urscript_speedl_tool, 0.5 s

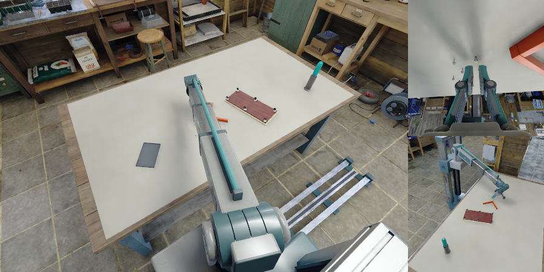R -21 869 778, 20 86 -47, 92 0 40, 10. Base. Camera 902, 0 79 61, 100 0 0

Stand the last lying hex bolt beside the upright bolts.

speedl(in_tool([0.010, 0.002, 0.015, 0.01, 0.00, 0.02]), a=5)
rq_move(228)
set_base([0.000, 0.000, 0.000])
